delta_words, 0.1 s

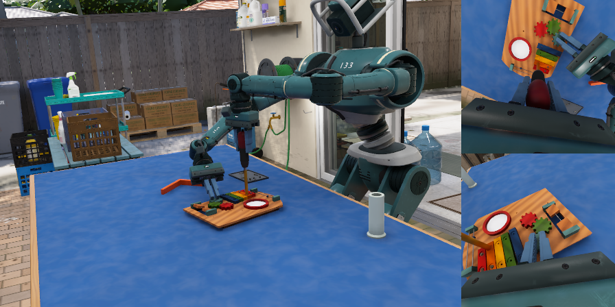R -86 478 1438, 26 56 -79, -95 -1 -31, 8. L 19 333 1465, 0 100 0, -68 0 73, 34. Base. Camera 520, -2 23 97, 100 7 0

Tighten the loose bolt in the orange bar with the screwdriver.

R down 8 away 2 tipaway 1 open 1 L left 1 down 6 near 1 tipaway 0 close 34
